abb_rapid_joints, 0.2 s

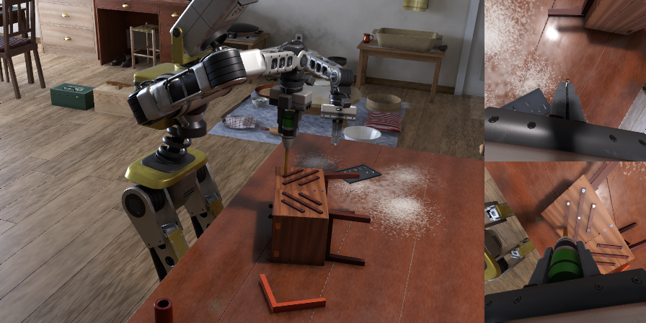R joints 120 9 -99 99 -61 83 -4, 347 34 296, 0 -1 -100, 100 0 0, 37. L joints 94 78 -96 114 -81 76 -35, 393 309 178, 8 -24 -97, -93 -36 1, 2. Torso joints 394. Base. Camera 987 -1352 885, -45 79 -41, 86 50 2
T_ROB_R: MoveAbsJ [119.9,9.1,-98.8,99.0,-60.9,82.9,-4.2], vmax, fine, tool0;
T_ROB_R: g_MoveTo 36.6;
T_ROB_L: MoveAbsJ [94.2,78.2,-96.0,113.6,-81.3,76.0,-35.0], vmax, fine, tool0;
T_ROB_L: g_MoveTo 1.6;
Set_torso [393.6];
Set_base [0.0,0.0,0.0];

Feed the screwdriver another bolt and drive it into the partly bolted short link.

T_ROB_R: MoveAbsJ [120.3,9.1,-99.8,99.4,-60.7,81.7,-4.3], vmax, fine, tool0;
T_ROB_R: g_MoveTo 0.0;
T_ROB_L: MoveAbsJ [90.8,79.7,-94.6,110.3,-68.8,68.5,-51.6], vmax, fine, tool0;
T_ROB_L: g_MoveTo 0.0;
Set_torso [392.6];
